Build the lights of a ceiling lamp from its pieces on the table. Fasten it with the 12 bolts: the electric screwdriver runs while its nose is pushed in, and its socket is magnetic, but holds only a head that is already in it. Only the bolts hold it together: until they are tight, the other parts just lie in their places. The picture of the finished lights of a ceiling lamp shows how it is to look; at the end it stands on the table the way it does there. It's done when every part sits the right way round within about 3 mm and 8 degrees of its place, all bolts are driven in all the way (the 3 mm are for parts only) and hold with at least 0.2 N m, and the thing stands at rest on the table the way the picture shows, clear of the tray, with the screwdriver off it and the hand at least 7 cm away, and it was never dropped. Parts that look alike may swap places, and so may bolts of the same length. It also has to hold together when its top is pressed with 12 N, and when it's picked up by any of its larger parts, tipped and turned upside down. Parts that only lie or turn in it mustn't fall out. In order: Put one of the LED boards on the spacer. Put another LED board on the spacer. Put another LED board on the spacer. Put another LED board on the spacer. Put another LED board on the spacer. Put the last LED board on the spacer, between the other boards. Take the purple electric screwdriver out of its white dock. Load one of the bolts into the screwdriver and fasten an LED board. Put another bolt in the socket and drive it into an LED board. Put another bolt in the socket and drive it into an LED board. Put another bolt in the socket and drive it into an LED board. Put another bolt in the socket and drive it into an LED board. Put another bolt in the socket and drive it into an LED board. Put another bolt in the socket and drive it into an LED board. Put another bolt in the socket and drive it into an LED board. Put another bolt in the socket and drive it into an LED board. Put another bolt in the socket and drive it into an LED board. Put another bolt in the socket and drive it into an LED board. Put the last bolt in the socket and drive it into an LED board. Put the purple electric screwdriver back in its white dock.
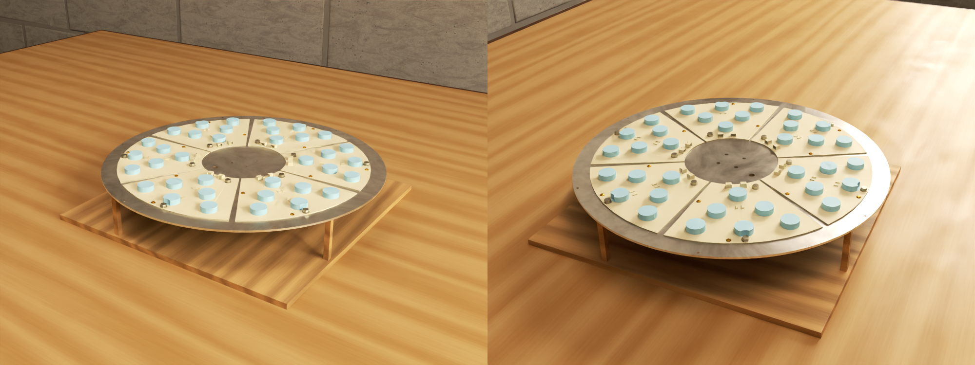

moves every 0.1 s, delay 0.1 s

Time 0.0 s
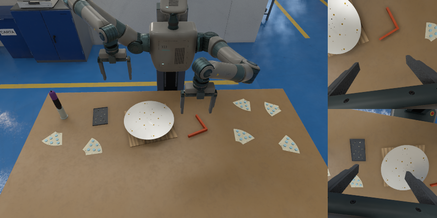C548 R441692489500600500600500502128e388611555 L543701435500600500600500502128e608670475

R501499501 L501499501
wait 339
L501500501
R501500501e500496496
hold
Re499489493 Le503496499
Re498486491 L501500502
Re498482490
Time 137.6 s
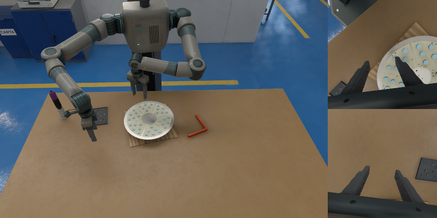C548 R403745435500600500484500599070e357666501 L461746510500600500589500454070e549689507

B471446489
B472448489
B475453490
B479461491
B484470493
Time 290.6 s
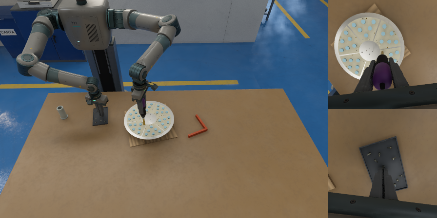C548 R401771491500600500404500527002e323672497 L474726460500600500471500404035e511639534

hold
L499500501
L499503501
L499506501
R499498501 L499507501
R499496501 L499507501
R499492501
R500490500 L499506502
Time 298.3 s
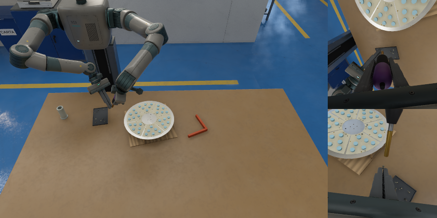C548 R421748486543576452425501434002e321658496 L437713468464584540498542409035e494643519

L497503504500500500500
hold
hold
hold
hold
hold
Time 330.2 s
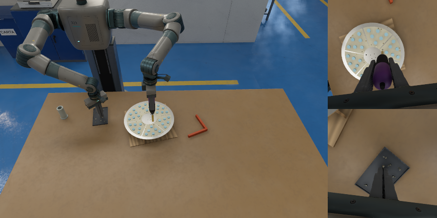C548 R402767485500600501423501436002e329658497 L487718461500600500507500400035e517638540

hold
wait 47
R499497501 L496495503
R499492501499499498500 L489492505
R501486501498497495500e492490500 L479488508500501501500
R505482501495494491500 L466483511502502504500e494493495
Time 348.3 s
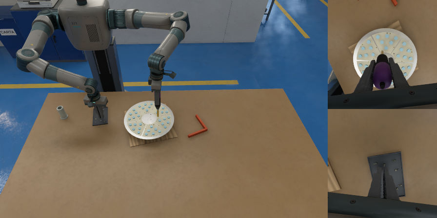C548 R403767482501600500401501516006e325665497 L495722473500600499491499400035e526642552

L499500502
hold
L499498501
hold
hold
hold
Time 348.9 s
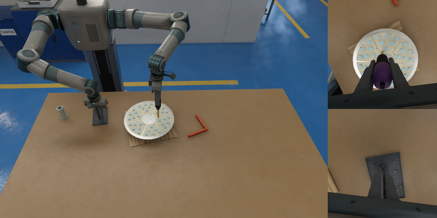C548 R402768482501600500401501516006e325666497 L495723473500600499491499400035e526642552

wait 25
R500501501 L499498502
R501504501500501500500 L499499502
R500505501 L499500502
R500505501
R499503501 L498500501
R499502501 L498500501
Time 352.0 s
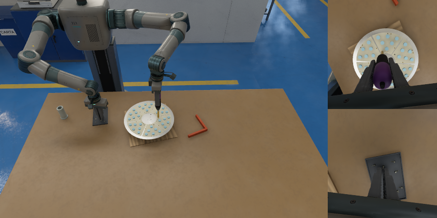C548 R402770482500600500402500517006e326667497 L495724473500600499491499400035e526643552

L498500501
R499500501 L498501501
R499500501 L499502501
R499501501
hold
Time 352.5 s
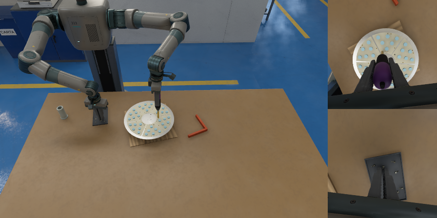C548 R402771482501600500402501517006e326668497 L495724473500600499491499400035e526643552

L499501502
hold
hold
L499501501
hold
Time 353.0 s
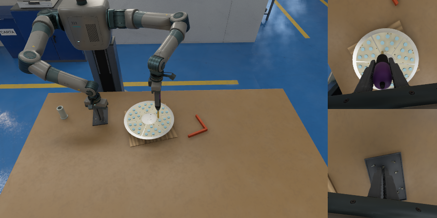C548 R402771482501600500402501517006e326668497 L495724474500600499491499400035e526643552

hold
hold
hold
hold
hold
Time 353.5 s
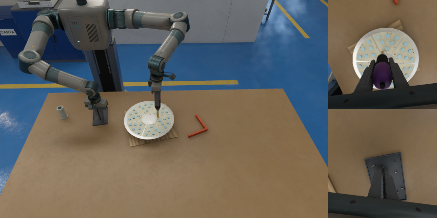C548 R402771482501600500402501517006e326668497 L495724474499600500491500400035e526643552

hold
hold
hold
hold
hold
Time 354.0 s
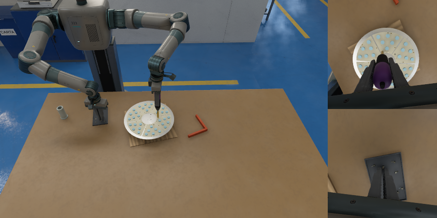C548 R402771482501600500402501517006e326668497 L495724474500600500491500400035e526643552

hold
hold
hold
hold
hold
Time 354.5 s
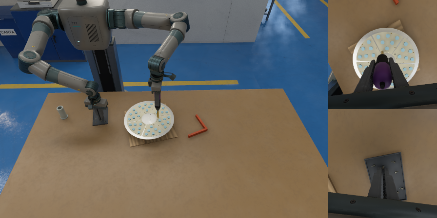C548 R402771482501600500402501517006e326668497 L495724474500600500491500400035e526643552

hold
R499500501500501500497
hold
hold
hold
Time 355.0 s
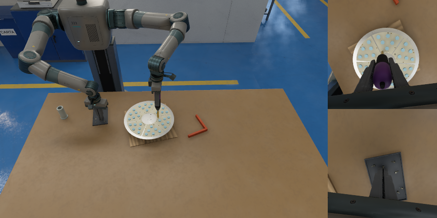C548 R402771482501600500402501518002e326668497 L495724474500600500491500400035e526643552

hold
hold
hold
L500498500
L500496500
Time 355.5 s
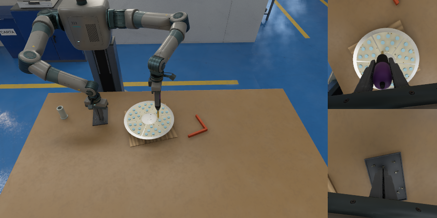C548 R402771482501600500402501518002e326668497 L495724474500600500491500400035e526643552

R499498501 L500497500
R499496501
R499492500e502495500
R499490500 L499500501
R499489500 L499501501
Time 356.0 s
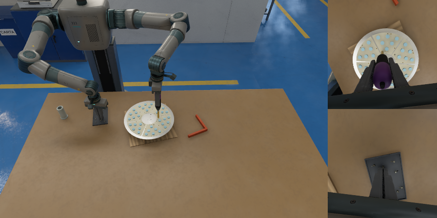C548 R402770482500600500402500518002e326667497 L495724473500600500491500400035e526643552

R498491501
L499499500
L499499500
hold
hold
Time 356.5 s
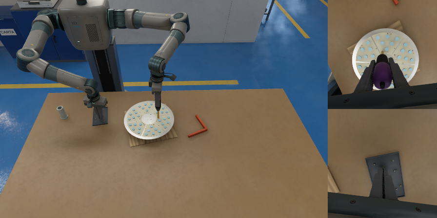C548 R402767482501600500402500518002e326665497 L495725473500600500491500400035e526643552

hold
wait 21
L499501501
L499504501
L499506501
L499506500
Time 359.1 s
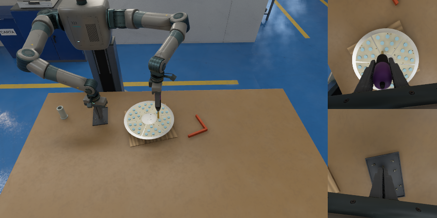C548 R402767482501600500402500518002e326665497 L495725473500600500491500400035e526644552

L499506500
L499506501
hold
hold
hold
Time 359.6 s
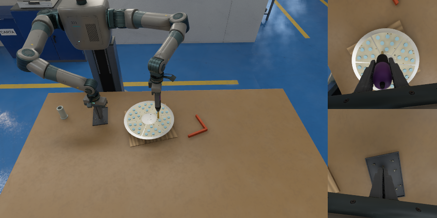C548 R402767482501600500402501518002e326665497 L495726473500600500491500400035e526644551

L500506501
hold
L500506502
L500507502
hold
